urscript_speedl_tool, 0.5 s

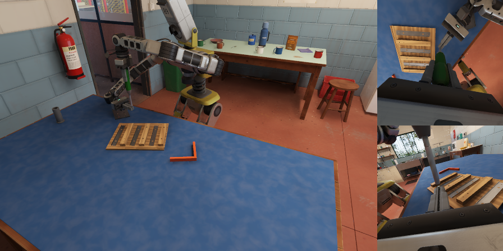R -362 639 1174, 81 5 -58, -58 0 -82, 2. L -356 444 1170, 0 100 -1, 20 1 98, 28. Base. Camera 734, 0 55 84, 100 1 0

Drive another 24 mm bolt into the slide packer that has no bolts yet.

speedl(in_tool([0.000, 0.000, 0.000, 0.00, 0.00, 0.00]), a=5) # right
rq_move(255) # right
speedl(in_tool([0.000, -0.005, 0.018, -0.01, 0.01, 0.00]), a=5) # left
rq_move(255) # left
set_base([0.000, 0.000, 0.000])
